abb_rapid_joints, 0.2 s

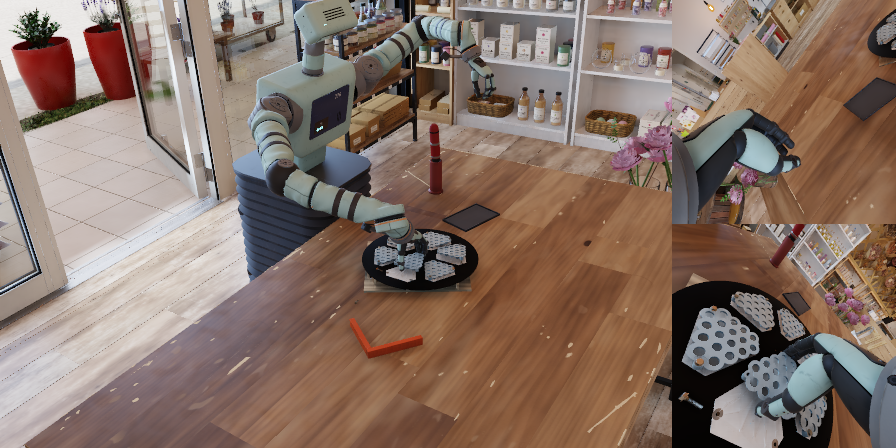R joints 71 61 -68 66 147 -76 -58, 577 -272 46, -1 2 -100, 9 100 2, 70, tips 12 -1 104, 18 84 106, 4 80 105. L joints 59 106 -29 122 114 -76 54, 469 332 295, 0 0 -100, -98 18 0, 10, tips 13 -27 105, 18 -51 105, 3 -50 105. Torso joints 187. Base. Camera 1396 -1573 1007, -55 68 -48, 80 60 -7
T_ROB_R: MoveAbsJ [71.2,61.3,-68.2,65.9,147.3,-76.0,-58.0], vmax, fine, tool0;
T_ROB_R: g_MoveTo 70.2;
T_ROB_R: Set_thumb [12.4,-0.6,104.2];
T_ROB_R: Set_index [17.6,84.2,105.5];
T_ROB_R: Set_middle [3.9,80.1,105.2];
T_ROB_L: MoveAbsJ [58.8,105.6,-29.1,121.5,114.4,-75.6,54.4], vmax, fine, tool0;
T_ROB_L: g_MoveTo 10.4;
T_ROB_L: Set_thumb [12.9,-27.5,104.9];
T_ROB_L: Set_index [17.9,-50.6,105.3];
T_ROB_L: Set_middle [3.4,-50.3,105.1];
Set_torso [187.4];
Set_base [0.0,0.0,0.0];

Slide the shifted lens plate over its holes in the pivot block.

T_ROB_R: g_MoveTo 55.5;
T_ROB_R: Set_thumb [12.1,2.3,104.5];
T_ROB_R: Set_index [17.6,83.1,105.8];
T_ROB_R: Set_middle [4.2,78.1,105.2];
T_ROB_L: g_MoveTo 10.2;
T_ROB_L: Set_thumb [12.8,-27.6,104.9];
T_ROB_L: Set_index [18.1,-51.0,105.0];
T_ROB_L: Set_middle [3.4,-50.4,105.2];
Set_base [0.0,0.1,0.0];
